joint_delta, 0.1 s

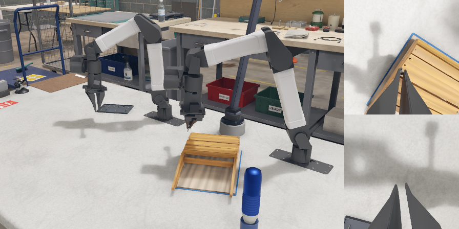R joints -52 4 114 61 80 66, 284 -471 74, 16 8 -98, 88 -46 11, 13. L joints 55 18 87 71 90 100, 241 -34 105, 3 -5 -100, -71 70 -6, 6. Camera 1151 657 618, -71 -59 -38, -64 77 -2

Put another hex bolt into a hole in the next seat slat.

R427509507483528503501 L499503500501499505496
